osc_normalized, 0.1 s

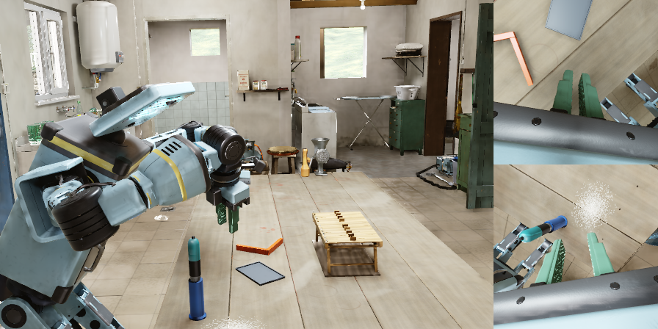R 477 -337 1064, -1 33 -94, 65 -71 -26, 32. L 471 162 957, 0 -34 -94, -77 -60 22, 10. Base. Camera 542 -1385 1416, -2 98 -20, 100 1 -3

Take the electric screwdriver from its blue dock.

[0.000, 0.000, 0.000, 0.000, 0.000, 0.000, 0.42, 0.000, 0.000, 0.000, 0.000, 0.000, 0.000, 0.82, -0.002, 0.000, 0.000]
